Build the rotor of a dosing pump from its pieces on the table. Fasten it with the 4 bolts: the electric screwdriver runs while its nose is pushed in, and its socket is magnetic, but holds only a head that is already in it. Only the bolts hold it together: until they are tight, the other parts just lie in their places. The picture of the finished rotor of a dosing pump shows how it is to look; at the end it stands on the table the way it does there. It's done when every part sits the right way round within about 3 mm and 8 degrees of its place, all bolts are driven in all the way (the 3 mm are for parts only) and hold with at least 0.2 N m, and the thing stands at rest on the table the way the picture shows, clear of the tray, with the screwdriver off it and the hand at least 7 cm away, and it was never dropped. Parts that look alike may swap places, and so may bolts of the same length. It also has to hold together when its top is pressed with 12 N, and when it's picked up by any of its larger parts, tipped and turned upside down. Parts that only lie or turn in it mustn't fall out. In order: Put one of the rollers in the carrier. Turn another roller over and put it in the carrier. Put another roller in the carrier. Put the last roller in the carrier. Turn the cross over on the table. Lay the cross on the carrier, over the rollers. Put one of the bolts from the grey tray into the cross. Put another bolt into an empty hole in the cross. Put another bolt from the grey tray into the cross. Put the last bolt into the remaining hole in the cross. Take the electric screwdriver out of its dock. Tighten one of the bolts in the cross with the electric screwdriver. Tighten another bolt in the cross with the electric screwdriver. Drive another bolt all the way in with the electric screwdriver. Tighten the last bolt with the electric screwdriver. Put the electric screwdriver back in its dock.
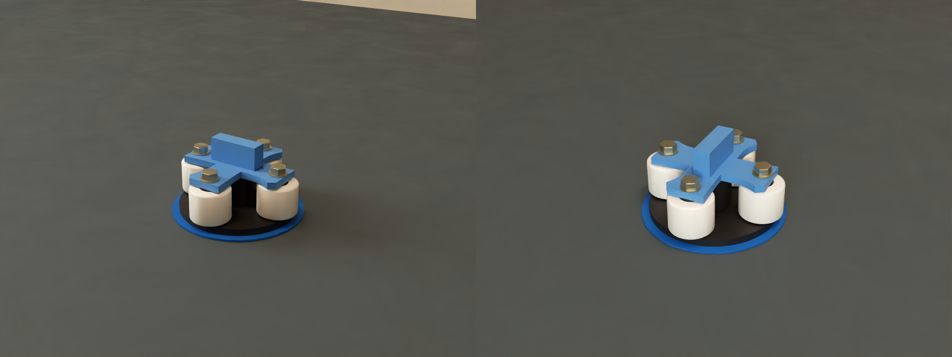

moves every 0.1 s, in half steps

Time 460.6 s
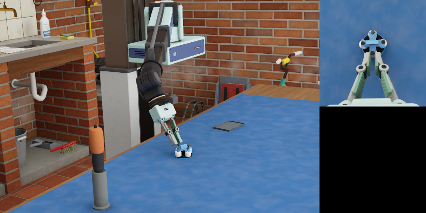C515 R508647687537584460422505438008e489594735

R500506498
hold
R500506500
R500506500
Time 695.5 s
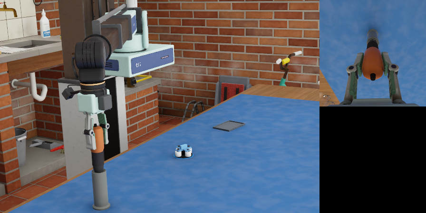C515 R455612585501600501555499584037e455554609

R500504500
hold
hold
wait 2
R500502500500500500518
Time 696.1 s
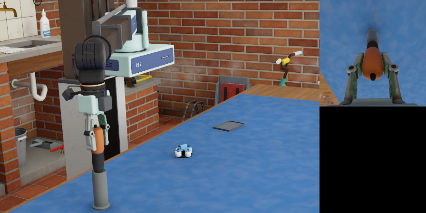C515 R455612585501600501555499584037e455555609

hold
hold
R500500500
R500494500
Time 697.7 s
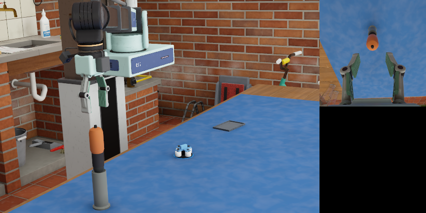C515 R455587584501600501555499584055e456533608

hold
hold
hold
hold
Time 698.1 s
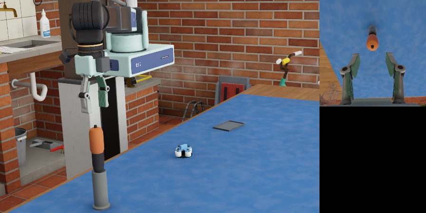C515 R455587584501600501555499584055e456533608

done
